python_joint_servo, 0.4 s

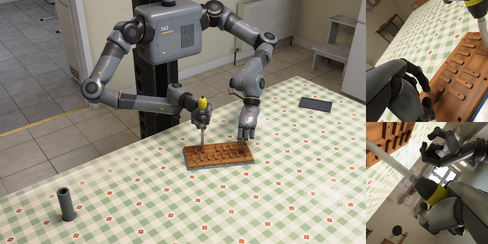R joints 17 52 -51 117 -48 -53 8, 587 -175 181, 83 -55 -3, 55 84 -1, 0, tips 38 58 105, 24 37 71, 6 36 70, -12 32 64. L joints 59 41 -68 94 56 -50 25, 625 -2 71, 0 -1 -100, -72 70 0, 1, tips 18 -34 107, 25 -59 109, 6 -44 75, -13 -40 67. Torso joints 600. Base. Camera 1553 -823 950, -72 43 -55, 52 86 -2
right.servo_j([0.291, 0.912, -0.888, 2.041, -0.842, -0.924, 0.137])
right.gripper.move(0.000)
right.move_thumb(0.038, 0.058, 0.105)
right.move_index(0.024, 0.037, 0.071)
right.move_middle(0.006, 0.036, 0.070)
right.move_ring(-0.012, 0.032, 0.064)
left.servo_j([1.029, 0.712, -1.183, 1.644, 0.969, -0.865, 0.429])
left.gripper.move(0.001)
left.move_thumb(0.018, -0.034, 0.107)
left.move_index(0.025, -0.059, 0.109)
left.move_middle(0.006, -0.044, 0.075)
left.move_ring(-0.013, -0.040, 0.067)
torso.move(0.600)
base.move(0.000, 0.000, 0.000)

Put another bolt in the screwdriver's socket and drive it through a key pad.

right.servo_j([0.286, 0.908, -0.893, 2.029, -0.863, -0.922, 0.149])
right.move_thumb(0.037, 0.062, 0.103)
right.move_index(0.024, 0.045, 0.057)
right.move_middle(0.007, 0.046, 0.057)
right.move_ring(-0.012, 0.044, 0.054)
left.servo_j([1.030, 0.711, -1.183, 1.640, 0.972, -0.865, 0.427])
left.move_thumb(0.018, -0.035, 0.107)
